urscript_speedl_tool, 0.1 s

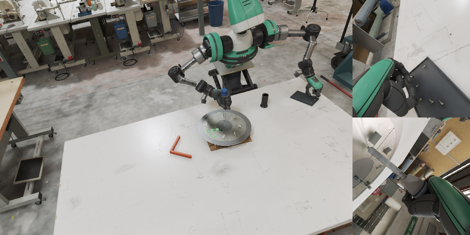R 179 884 1055, 18 8 -98, 97 14 18, 0, tips 35 64 103, 20 37 69, 5 36 68, -9 32 65, -21 30 63. L 759 1052 1282, -1 100 0, -56 -1 83, 2, tips 18 -35 106, 19 -60 108, 6 -43 74, -10 -40 66, -21 -39 60. Base. Camera 1064, -8 66 75, 99 13 0

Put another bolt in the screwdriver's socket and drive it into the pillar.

speedl(in_tool([-0.009, -0.001, 0.002, 0.00, 0.00, 0.00]), a=5) # right
rq_move(255) # right
set_thumb([0.000, 0.000, 0.000]) # right
set_index([0.000, 0.000, 0.000]) # right
set_middle([0.011, 0.008, 0.008]) # right
set_ring([0.000, 0.000, 0.000]) # right
set_little([0.000, 0.000, 0.000]) # right
speedl(in_tool([0.000, 0.000, 0.000, 0.00, 0.00, 0.00]), a=5) # left
rq_move(250) # left
set_thumb([0.000, 0.000, 0.000]) # left
set_index([0.000, 0.000, 0.000]) # left
set_middle([0.000, 0.000, 0.000]) # left
set_ring([0.000, 0.000, 0.000]) # left
set_little([0.000, 0.000, 0.000]) # left
set_base([0.000, 0.000, 0.00])
